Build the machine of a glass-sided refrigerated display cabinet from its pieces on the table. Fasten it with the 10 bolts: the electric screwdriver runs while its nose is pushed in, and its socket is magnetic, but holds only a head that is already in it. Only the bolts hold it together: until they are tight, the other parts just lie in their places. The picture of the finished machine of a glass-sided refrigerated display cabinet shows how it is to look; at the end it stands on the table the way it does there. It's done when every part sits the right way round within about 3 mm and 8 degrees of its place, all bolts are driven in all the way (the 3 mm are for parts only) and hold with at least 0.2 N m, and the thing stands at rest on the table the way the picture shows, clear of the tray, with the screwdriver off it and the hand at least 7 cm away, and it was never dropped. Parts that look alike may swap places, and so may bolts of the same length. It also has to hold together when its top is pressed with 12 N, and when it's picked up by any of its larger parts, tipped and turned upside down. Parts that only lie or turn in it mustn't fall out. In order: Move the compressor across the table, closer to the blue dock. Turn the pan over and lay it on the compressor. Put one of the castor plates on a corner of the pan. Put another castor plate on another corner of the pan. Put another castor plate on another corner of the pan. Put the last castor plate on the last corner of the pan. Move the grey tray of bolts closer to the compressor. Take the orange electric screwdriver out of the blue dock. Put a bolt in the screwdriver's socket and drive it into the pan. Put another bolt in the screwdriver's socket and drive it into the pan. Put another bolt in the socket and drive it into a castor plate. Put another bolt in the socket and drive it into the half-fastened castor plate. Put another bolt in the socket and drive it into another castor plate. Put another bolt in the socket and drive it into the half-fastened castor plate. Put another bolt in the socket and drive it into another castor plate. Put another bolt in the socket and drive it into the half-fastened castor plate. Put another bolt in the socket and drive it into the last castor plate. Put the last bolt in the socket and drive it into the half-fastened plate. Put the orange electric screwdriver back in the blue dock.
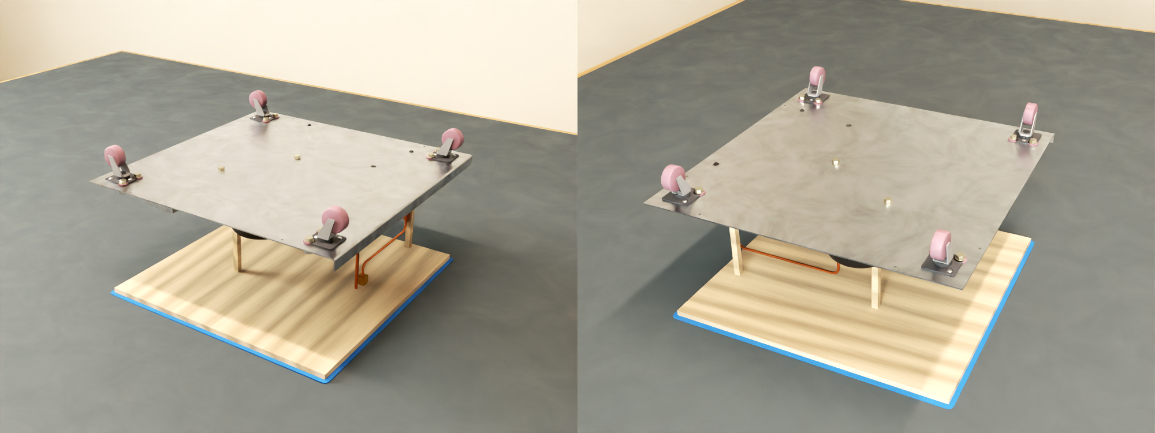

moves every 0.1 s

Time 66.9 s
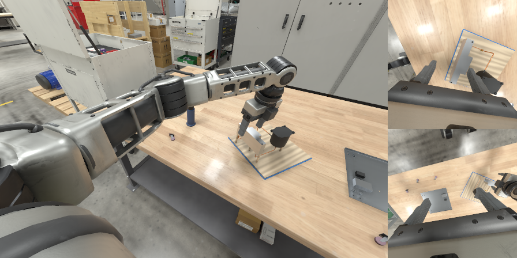C540 R593522299500600500415500553110e605499236 L551591356492599514587500549075e487543327 E533540

L520504501505509502495
L511510502503505501500
L503511502
hold
hold
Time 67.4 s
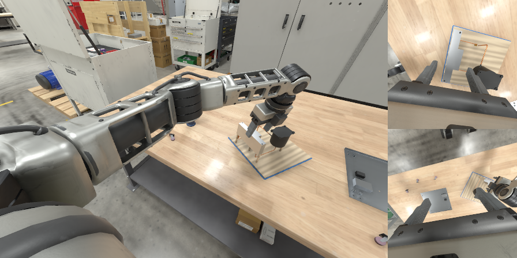C540 R593522300500600500415500553110e605499236 L557595357491598519591501541070e493543323 E533540

L500500500
hold
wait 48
L500503501
L500509502
L500515503
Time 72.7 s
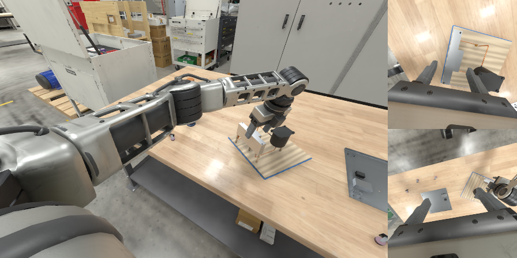C540 R593522300500600500415500553110e605499236 L557597357491598519591500541070e494544323 E533540

L500518503e500505499
L499518503500500499500
L499516504500500499496
L499516504
L499516503
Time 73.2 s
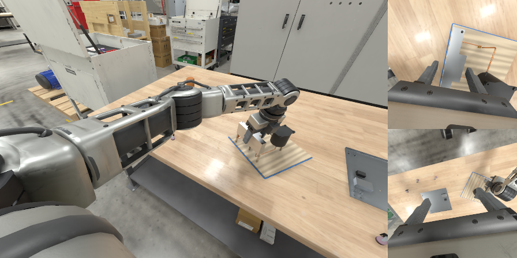C540 R593521299500600500415500553110e605498236 L556606359492598519591500541066e494547322 E533540

L498515503
L498515503500500500496
L499515502
L499513502
L499509502
